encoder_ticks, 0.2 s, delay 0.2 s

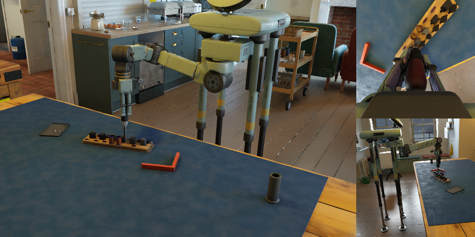R joints 90 102 -77 107 -74 100 -126, 602 -260 172, -1 0 -100, -55 -83 1, 30. Torso joints 611. Base. Camera 1696 678 707, -79 -48 -37, -53 85 2
3069,3209,1176,3269,1205,3182,614,30,611,0,0,2048

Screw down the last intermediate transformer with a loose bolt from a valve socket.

3069,3204,1168,3272,1199,3177,615,1,610,0,0,2048
